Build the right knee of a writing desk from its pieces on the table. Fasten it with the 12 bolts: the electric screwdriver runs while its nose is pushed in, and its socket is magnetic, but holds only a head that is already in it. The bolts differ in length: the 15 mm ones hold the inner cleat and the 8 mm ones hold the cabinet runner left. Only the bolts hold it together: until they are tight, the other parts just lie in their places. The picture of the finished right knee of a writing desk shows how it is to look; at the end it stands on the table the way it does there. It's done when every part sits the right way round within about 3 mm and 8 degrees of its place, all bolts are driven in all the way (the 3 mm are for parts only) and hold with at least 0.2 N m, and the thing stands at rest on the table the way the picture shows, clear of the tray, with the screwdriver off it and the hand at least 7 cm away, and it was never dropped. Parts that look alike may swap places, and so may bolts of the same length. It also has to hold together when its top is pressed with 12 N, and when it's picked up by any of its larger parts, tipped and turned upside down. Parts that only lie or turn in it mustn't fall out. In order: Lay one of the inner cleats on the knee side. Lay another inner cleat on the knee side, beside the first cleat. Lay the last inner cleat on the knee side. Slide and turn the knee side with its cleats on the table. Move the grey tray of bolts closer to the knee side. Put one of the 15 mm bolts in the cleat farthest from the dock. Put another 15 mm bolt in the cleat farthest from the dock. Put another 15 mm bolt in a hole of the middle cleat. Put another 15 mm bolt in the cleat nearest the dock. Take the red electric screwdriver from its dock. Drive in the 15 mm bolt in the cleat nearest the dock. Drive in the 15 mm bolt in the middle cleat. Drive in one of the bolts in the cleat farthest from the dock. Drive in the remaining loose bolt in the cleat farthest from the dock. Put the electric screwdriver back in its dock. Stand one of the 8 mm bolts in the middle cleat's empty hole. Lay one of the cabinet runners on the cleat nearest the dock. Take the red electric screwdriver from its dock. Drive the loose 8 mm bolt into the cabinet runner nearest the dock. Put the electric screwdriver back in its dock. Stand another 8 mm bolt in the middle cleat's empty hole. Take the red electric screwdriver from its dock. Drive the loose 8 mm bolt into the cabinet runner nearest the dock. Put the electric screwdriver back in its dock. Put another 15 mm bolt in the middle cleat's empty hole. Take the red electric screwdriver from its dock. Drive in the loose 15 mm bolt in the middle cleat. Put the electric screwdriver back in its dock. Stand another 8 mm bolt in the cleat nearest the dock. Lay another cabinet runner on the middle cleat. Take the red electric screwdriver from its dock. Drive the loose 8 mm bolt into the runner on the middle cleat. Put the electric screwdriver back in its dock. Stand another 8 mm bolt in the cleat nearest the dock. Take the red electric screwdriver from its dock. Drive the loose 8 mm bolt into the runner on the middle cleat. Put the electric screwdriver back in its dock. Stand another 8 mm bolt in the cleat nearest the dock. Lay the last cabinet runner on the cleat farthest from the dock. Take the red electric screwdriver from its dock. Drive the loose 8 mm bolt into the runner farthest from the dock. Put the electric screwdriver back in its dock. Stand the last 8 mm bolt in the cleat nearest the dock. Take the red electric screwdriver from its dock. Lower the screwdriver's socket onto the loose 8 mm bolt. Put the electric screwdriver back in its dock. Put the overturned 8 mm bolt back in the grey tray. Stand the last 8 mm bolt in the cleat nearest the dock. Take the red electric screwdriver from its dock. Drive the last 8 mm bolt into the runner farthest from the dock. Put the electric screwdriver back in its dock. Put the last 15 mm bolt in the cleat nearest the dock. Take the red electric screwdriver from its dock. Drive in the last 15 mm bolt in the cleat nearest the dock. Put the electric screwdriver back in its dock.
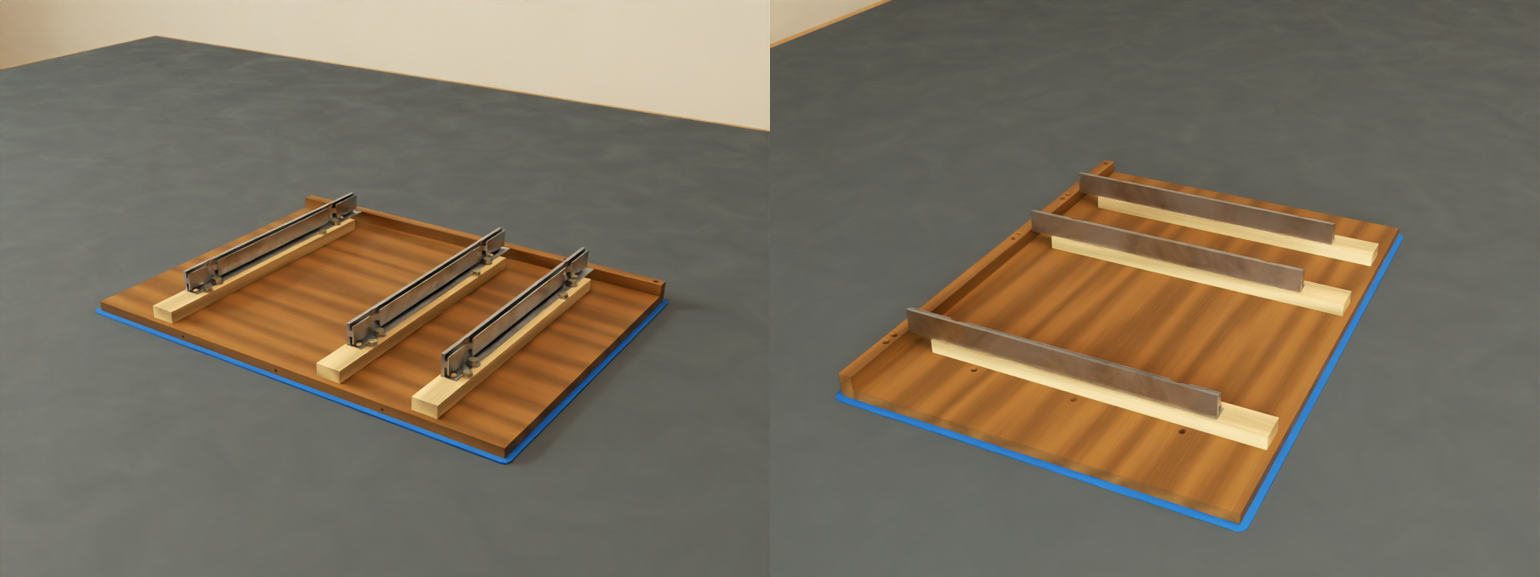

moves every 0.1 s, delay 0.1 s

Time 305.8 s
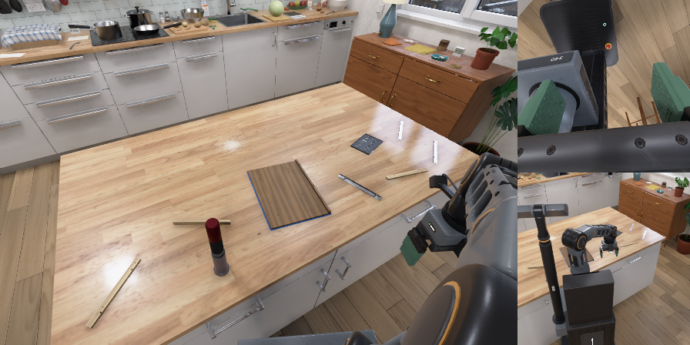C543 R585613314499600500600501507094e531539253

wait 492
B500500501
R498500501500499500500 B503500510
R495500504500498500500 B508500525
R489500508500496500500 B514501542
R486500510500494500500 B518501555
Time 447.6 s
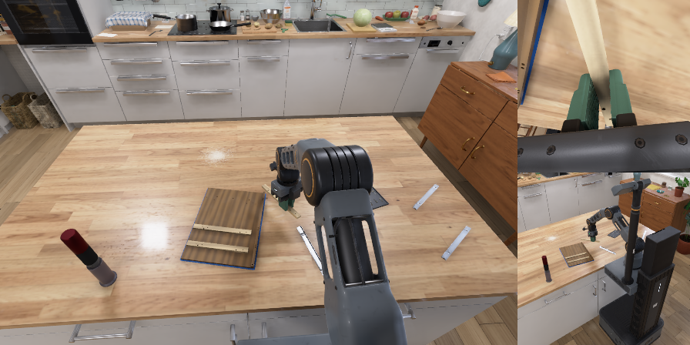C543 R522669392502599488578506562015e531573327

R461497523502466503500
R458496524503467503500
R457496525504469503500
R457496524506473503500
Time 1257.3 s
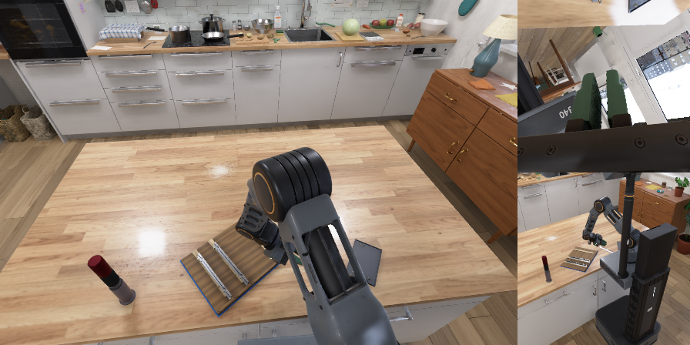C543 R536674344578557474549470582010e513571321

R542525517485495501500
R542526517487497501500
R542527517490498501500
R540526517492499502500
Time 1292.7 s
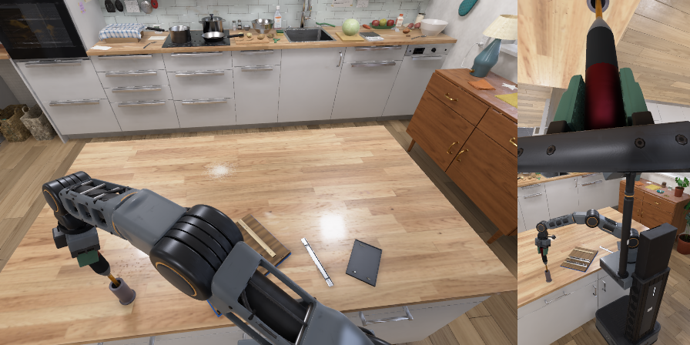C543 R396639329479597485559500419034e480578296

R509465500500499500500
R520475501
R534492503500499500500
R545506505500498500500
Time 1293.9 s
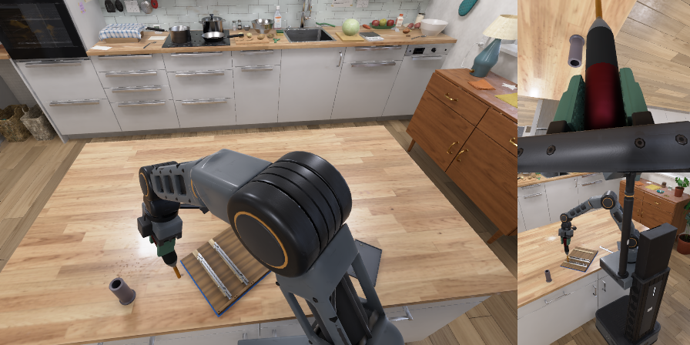C543 R443638333479596483564501423034e508551291

R547513503500499500500
R544514504500498500500
R537519504
R526522504
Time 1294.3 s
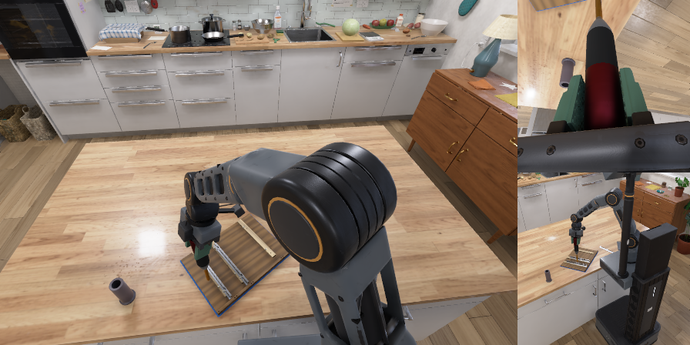C543 R463645335479596483566501425034e516547290

R514521504
R504515503
R500506501
hold
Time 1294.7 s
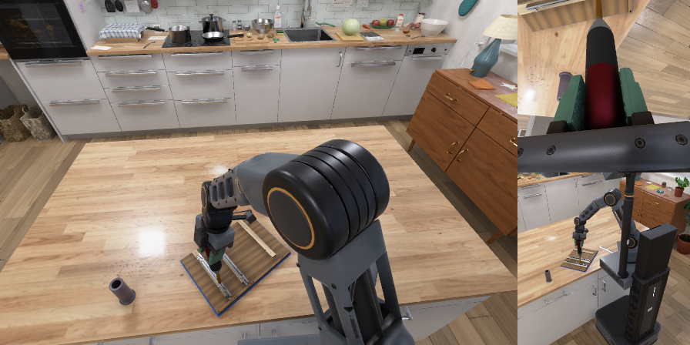C543 R468653336480596483566500425034e516548294

hold
hold
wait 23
R500499500
R497500498
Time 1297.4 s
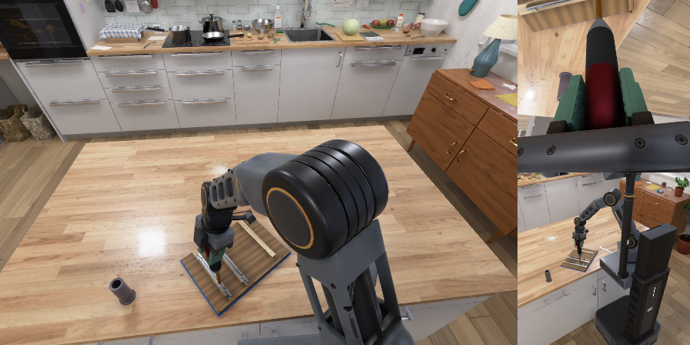C543 R468653336480596483566500425034e516549294

R496502497
R496503497
R498504498
R500505500
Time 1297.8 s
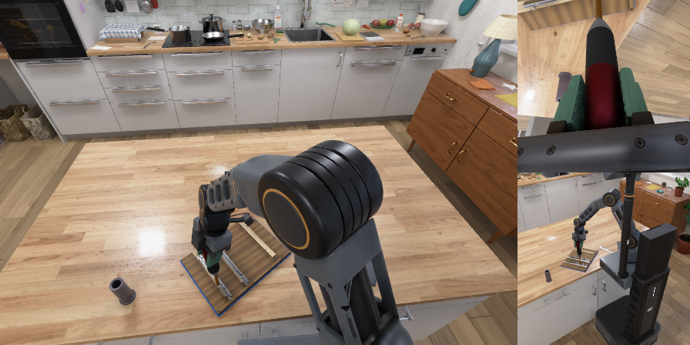C543 R467654335480596483566500425034e515549294

R501506501
R501505500
R501503500
R501501500
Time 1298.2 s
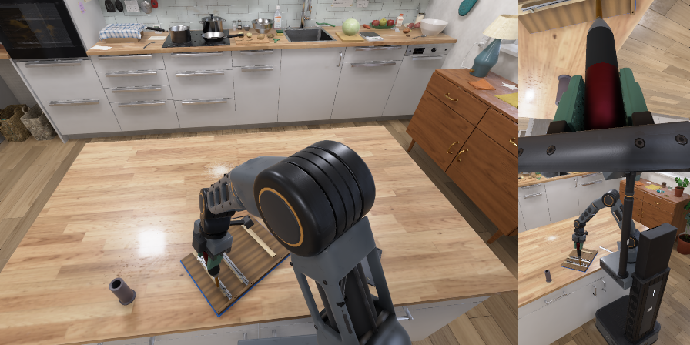C543 R467657335480596483566500425034e514550296

R500500500
R500500500
hold
hold
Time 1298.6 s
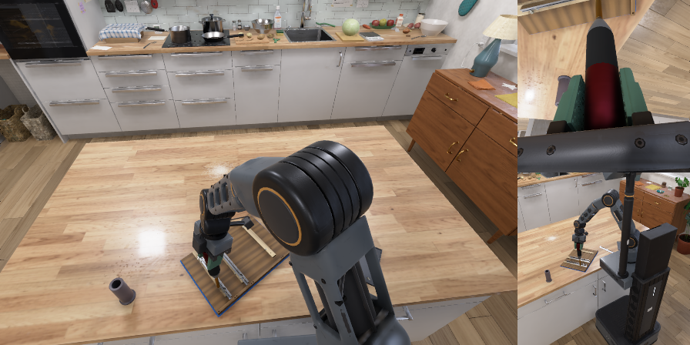C543 R467658335480596483566500425034e514550296

hold
hold
hold
hold
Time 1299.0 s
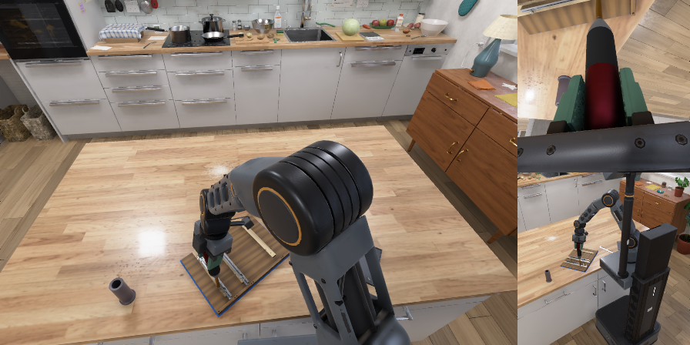C543 R467658335480596483566500425034e514550296

hold
R501499500
R502499500
hold
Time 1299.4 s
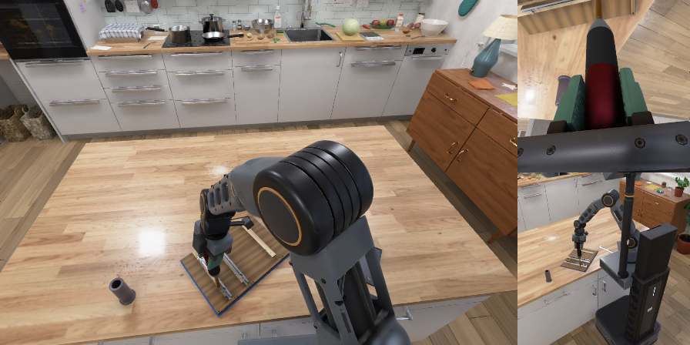C543 R467658335480596483566500425034e514550296

R501499500
hold
R500500500
hold
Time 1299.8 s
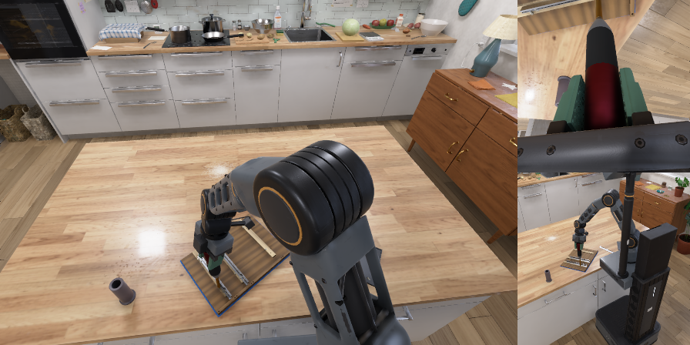C543 R467658335480596483566500425034e514550296

hold
R501500500
R501501499
hold
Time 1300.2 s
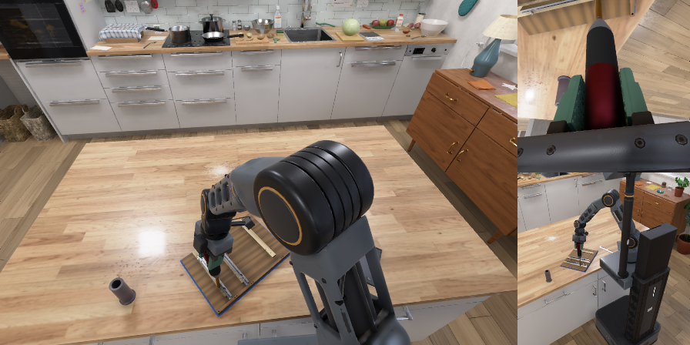C543 R467658335480596483566500425034e514550296

hold
hold
hold
hold
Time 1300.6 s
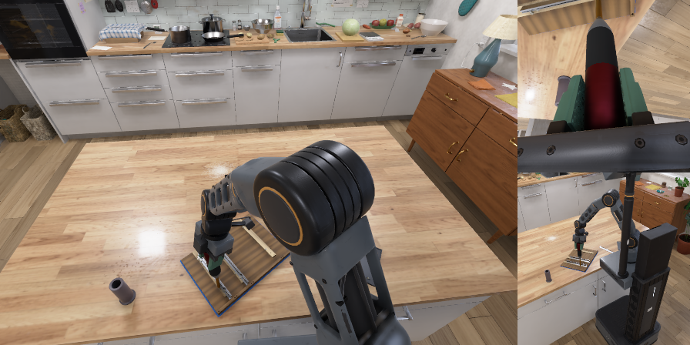C543 R467658335480596483566501425034e514550296

hold
hold
hold
hold
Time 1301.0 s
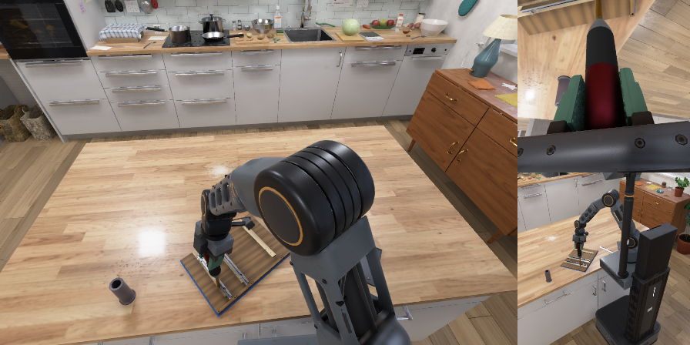C543 R467658335480596483566501425034e514550296

hold
hold
hold
R500500500
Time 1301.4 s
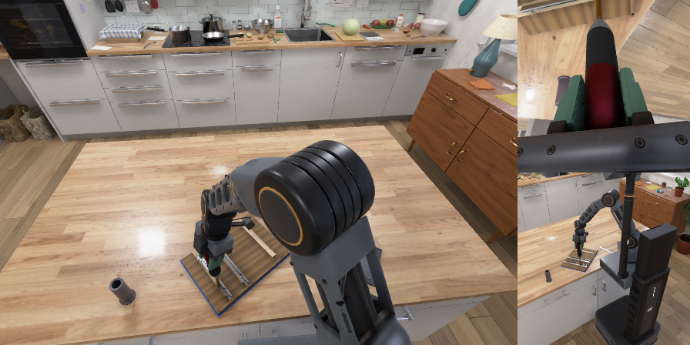C543 R467658335480596483566501425034e514550296

R500500499
R501500499
hold
R501499501
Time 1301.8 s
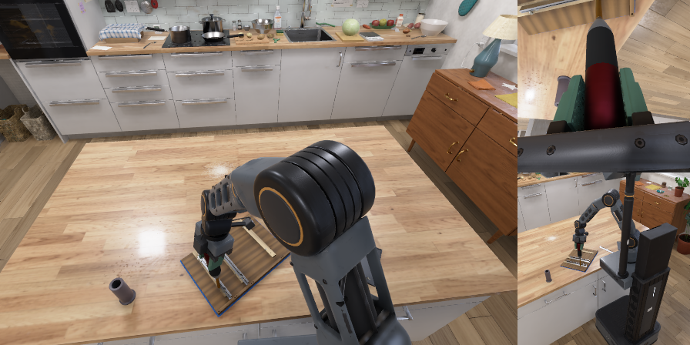C543 R467658335480596483566501425034e514550296

R500499502
R499499501
hold
R499499500
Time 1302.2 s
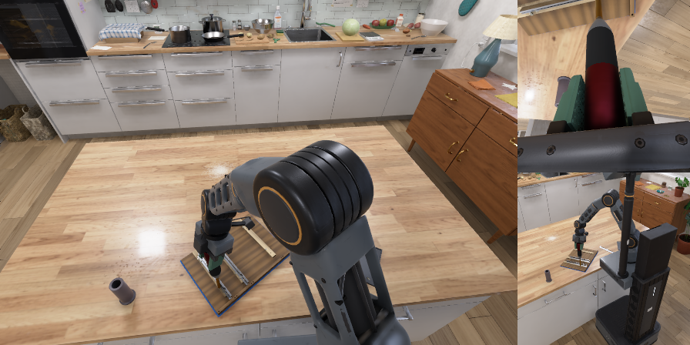C543 R467658335480596483566500425034e514550296

R499499499
hold
hold
R501499500
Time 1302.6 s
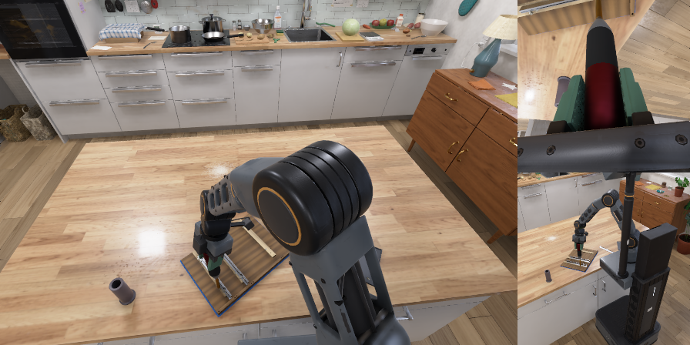C543 R467658335480597483566500425034e514550296

hold
hold
hold
hold
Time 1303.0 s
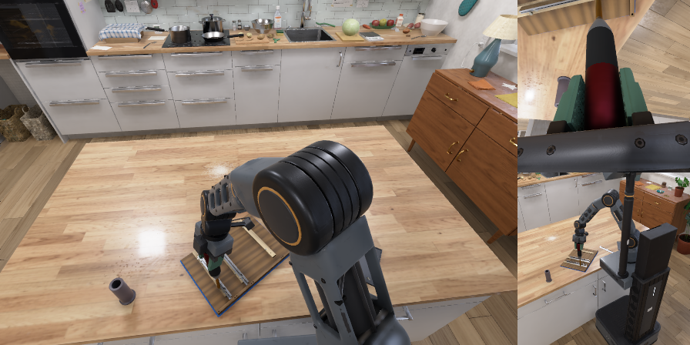C543 R467658335480596483566500425034e514550296

hold
hold
hold
hold
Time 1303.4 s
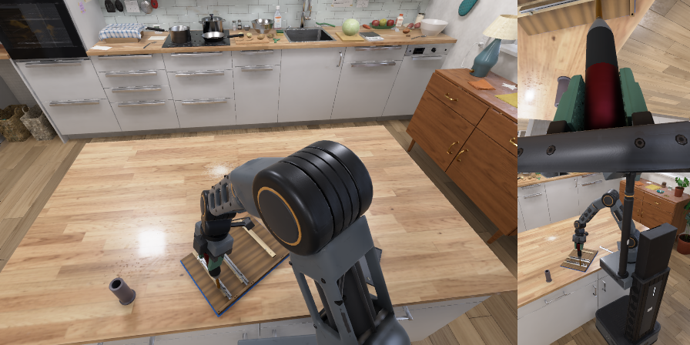C543 R467658335480596483566500425034e514550296

hold
R500497500
R500492500
R500486501
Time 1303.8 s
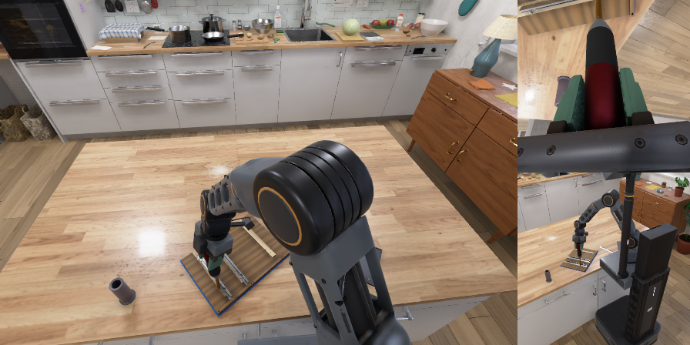C543 R467658335480596483566500425034e514550296

R499480502
R498482511
R496489526
R494497539
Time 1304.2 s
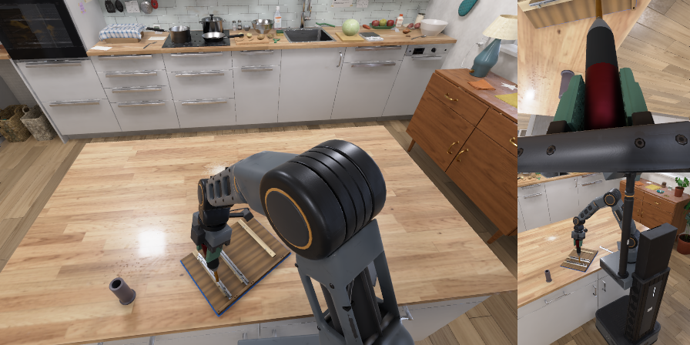C543 R466651338480596483566500425034e516549294

R493500547
R493499548
R492498546
R493500538
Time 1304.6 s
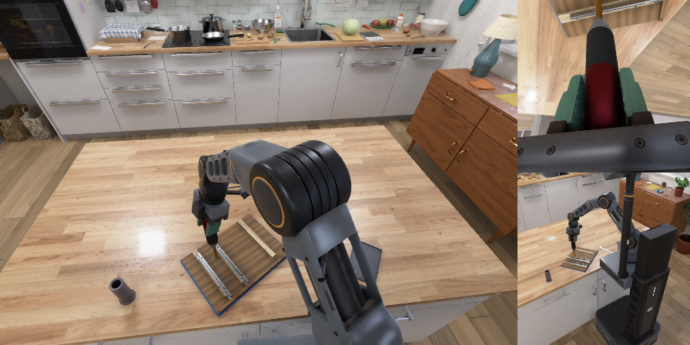C543 R463651358480596482566500425034e512556305

R496506524
R500508511
R500506503
R500504501
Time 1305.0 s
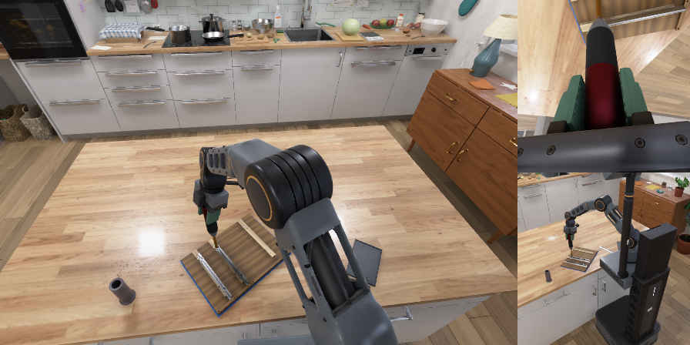C543 R462654367480596483566500425034e510564312

hold
hold
R500498499
hold
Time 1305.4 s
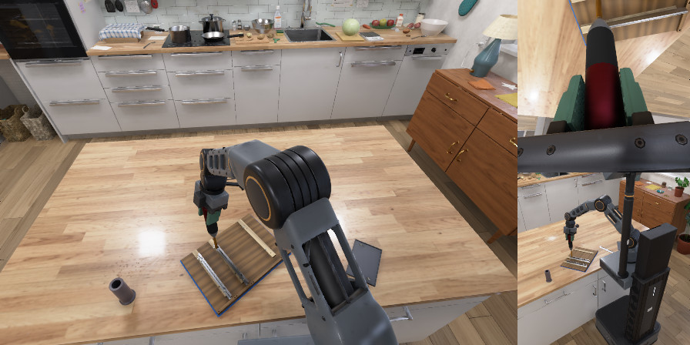C543 R462655367480596483566500425034e509564313

hold
hold
hold
hold
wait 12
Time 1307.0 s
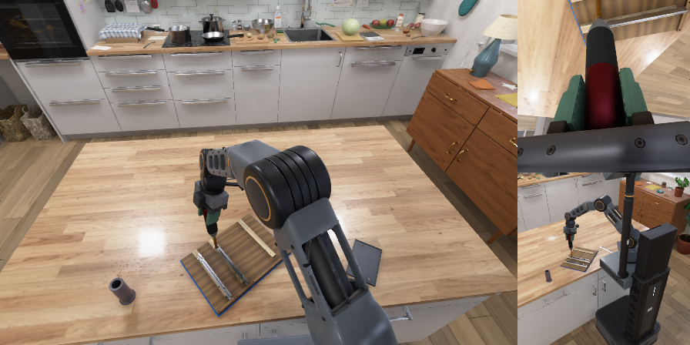C543 R462655367480596483566500425034e509564313

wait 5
R500500500
R500501500
R500501501
R501500501
R502500500
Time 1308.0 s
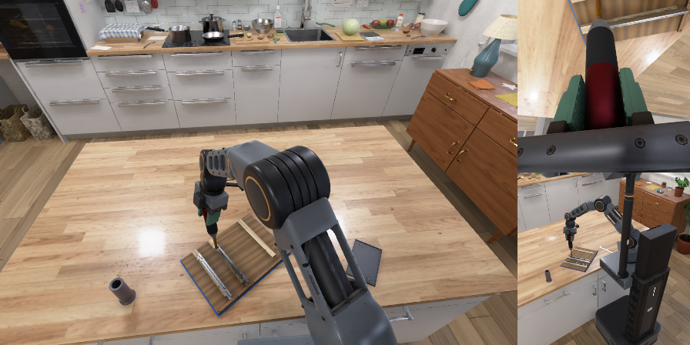C543 R461655367480596483566500425034e509565313

R501501500
R501501500
hold
R501500500
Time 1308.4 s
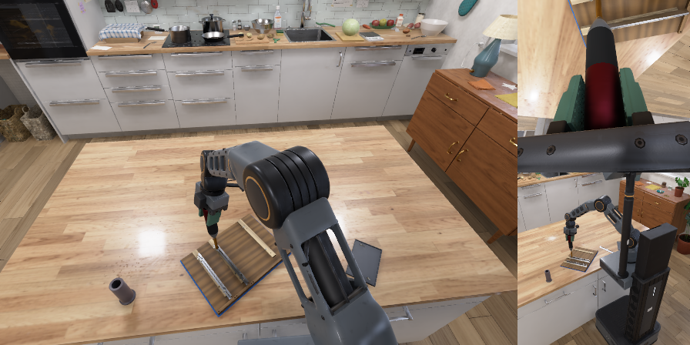C543 R462656368480596483566500425034e509565314

hold
R500500500
R500500500
R500500500
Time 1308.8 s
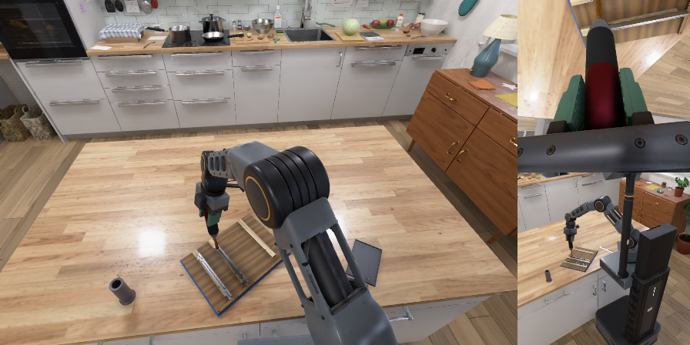C543 R462657368480596483566500425034e509565314

R500500500
hold
hold
R500500500
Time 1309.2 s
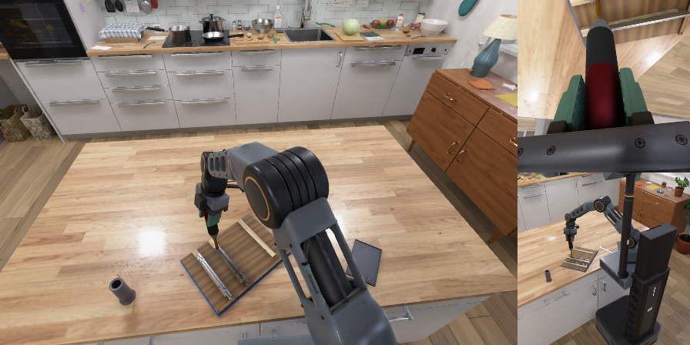C543 R462657368480596483566500425034e509565314

hold
R501500500
R501499500
hold
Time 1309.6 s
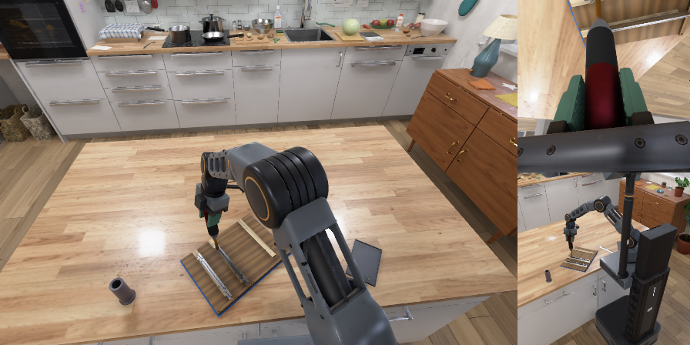C543 R462658368480596483566500425034e509566314

hold
hold
hold
hold
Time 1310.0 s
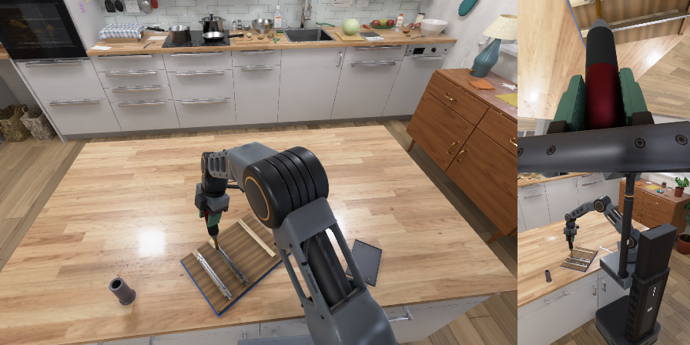C543 R462657368480596483566500425034e509566314

hold
hold
hold
hold
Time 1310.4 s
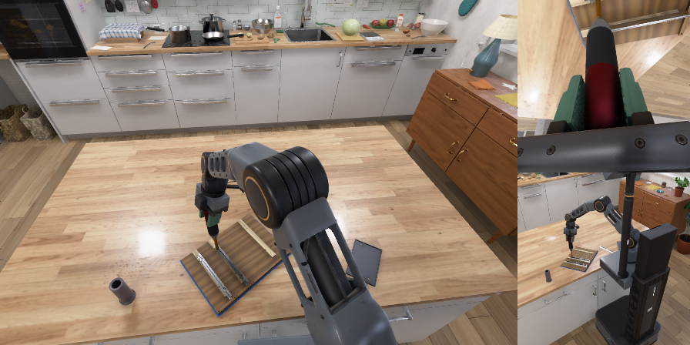C543 R462657368480596483566500425034e509566314

hold
hold
hold
hold
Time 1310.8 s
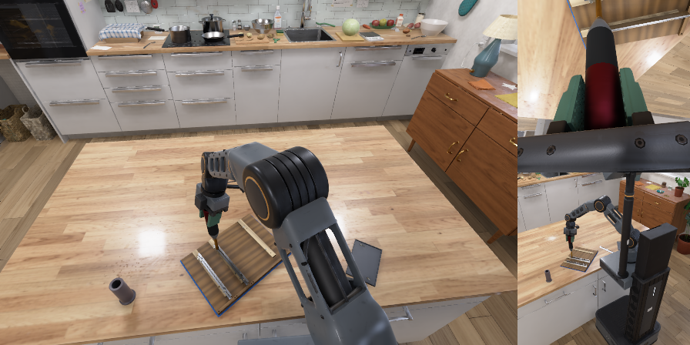C543 R462657368480596483566500425034e509566314

hold
hold
hold
hold
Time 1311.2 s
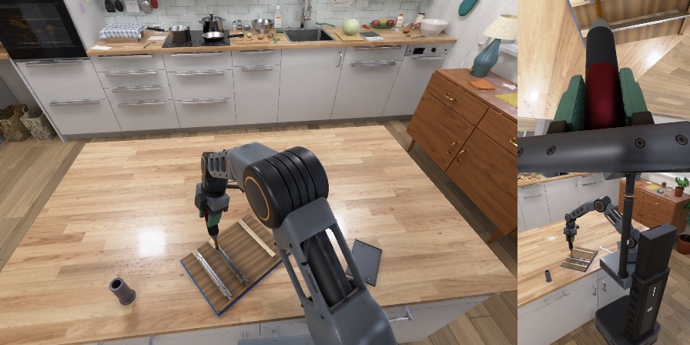C543 R462657368480596483566500425034e509566314

hold
hold
hold
R500499500
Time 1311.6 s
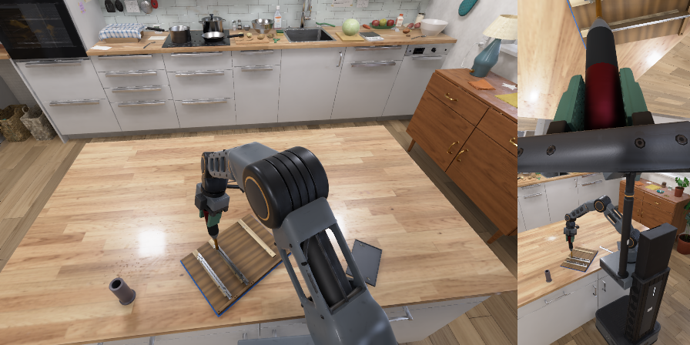C543 R462657368480596483566500425034e509566314

R500500500
R500501500
R500502500
R500503500
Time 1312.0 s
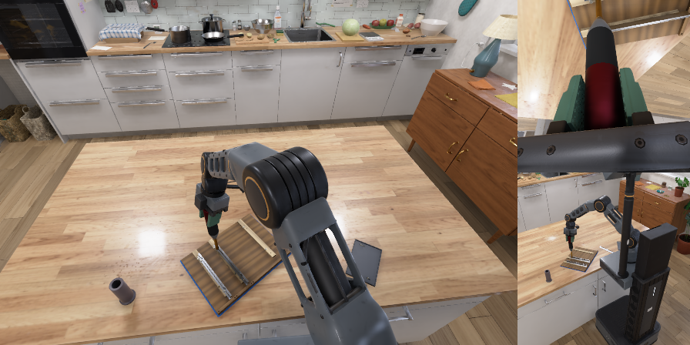C543 R462658368480596483566500425034e509566314

R500503500
R500503500
hold
hold
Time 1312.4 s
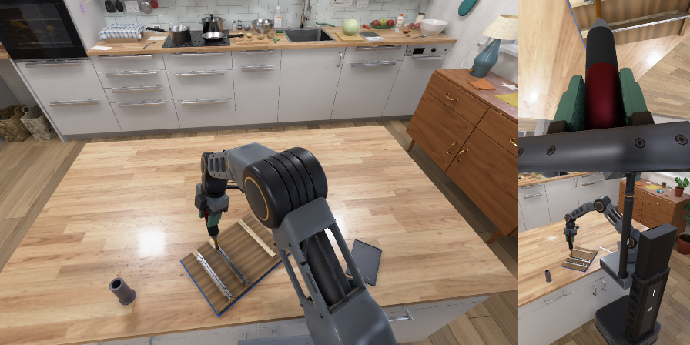C543 R462658368480596483566500425034e509566315

R500503500
hold
R500503500
hold
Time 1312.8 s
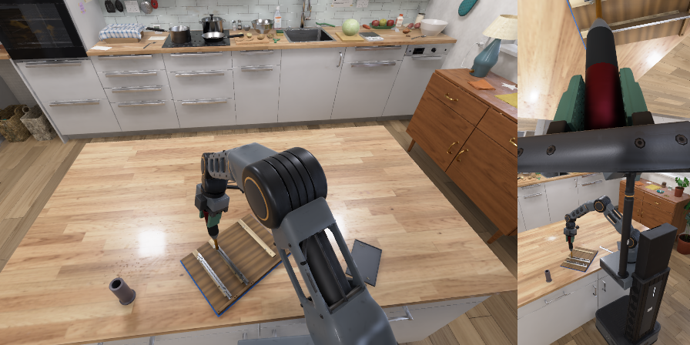C543 R462658368480596483566500425034e509566315

hold
hold
hold
hold
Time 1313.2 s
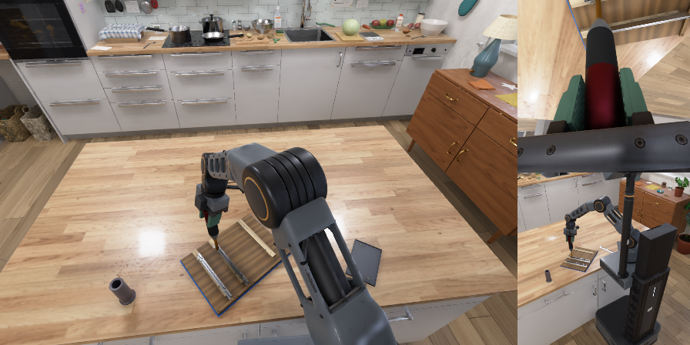C543 R462658368480596483566500425034e509566315

hold
hold
hold
R500503500
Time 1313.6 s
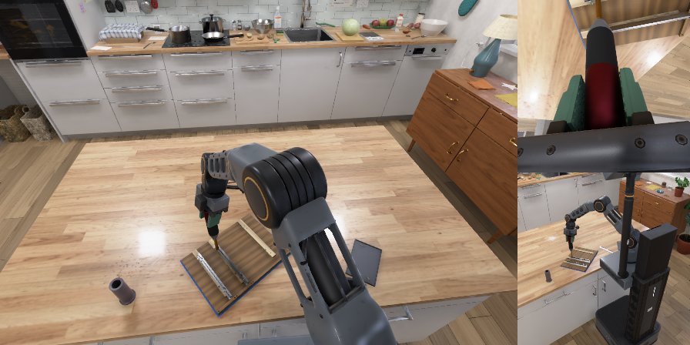C543 R462658368480596483566500425034e509566315

hold
R500503500
hold
hold
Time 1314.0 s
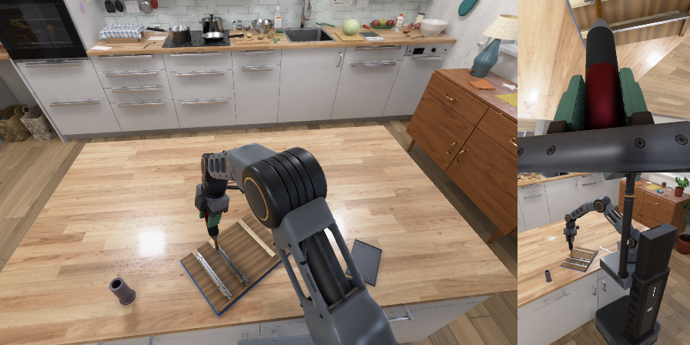C543 R462659368480596483566500425034e509566315

R500503500
hold
hold
hold
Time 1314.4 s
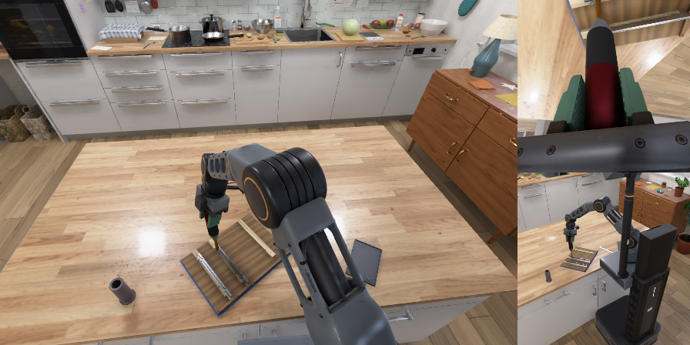C543 R462659368480596483566500425034e509566315

R500503500
hold
hold
R500503500
